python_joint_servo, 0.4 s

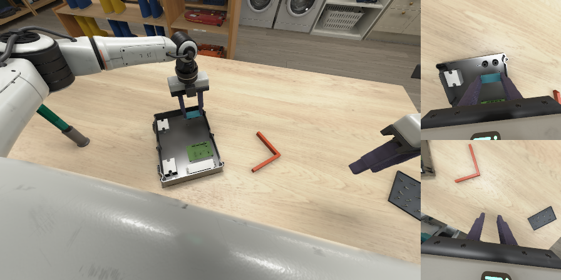R joints 106 70 -99 123 -82 92 32, 370 -300 218, 0 0 -100, 34 -94 0, 36. L joints 83 31 -97 75 -93 79 74, 550 195 81, 0 0 -100, 49 -87 0, 55. Torso joints 368. Base. Camera 138 17 563, 53 13 -84, 24 -97 0
right.servo_j([1.845, 1.221, -1.723, 2.139, -1.435, 1.607, 0.566])
right.gripper.move(0.036)
left.servo_j([1.457, 0.545, -1.688, 1.302, -1.621, 1.375, 1.285])
left.gripper.move(0.055)
torso.move(0.368)
base.move(0.000, 0.000, 0.000)

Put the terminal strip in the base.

left.servo_j([1.409, 0.536, -1.702, 1.279, -1.647, 1.328, 1.288])
left.gripper.move(0.045)
